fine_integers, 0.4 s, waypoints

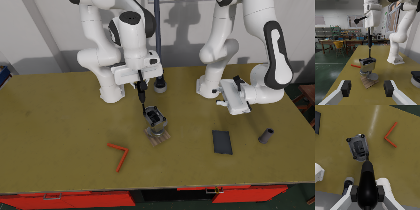R 402 -90 396, 1 0 -100, 26 -97 1, 32. L 422 257 320, 0 -100 0, -100 0 0, 58. Camera 969 -6 884, -67 -2 -74, 2 100 -4
40183,-8998,39647,31084,4146,78,3219,42224,25677,31998,12098,-12119,12113,5829

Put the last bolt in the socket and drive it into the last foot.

40449,-9068,39576,31099,4139,167,43,42217,25680,31999,12097,-12120,12112,5829
